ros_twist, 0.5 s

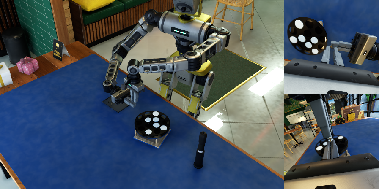R 515 -44 151, 17 98 -8, 99 -17 0, 2. L 515 -35 194, 1 0 -100, -25 -97 0, 13. Base. Camera 1542 733 1280, -63 -44 -64, -57 82 -1

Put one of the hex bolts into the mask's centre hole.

right_twist: {linear: {x: 0.000, y: 0.000, z: 0.000}, angular: {x: 0.00, y: 0.00, z: 0.00}}
right_gripper: {position: 0.000}
left_twist: {linear: {x: -0.001, y: 0.004, z: -0.033}, angular: {x: 0.00, y: 0.00, z: 0.00}}
left_gripper: {position: 0.023}
cmd_vel: {linear: {x: 0.000, y: 0.000}, angular: {z: 0.000}}
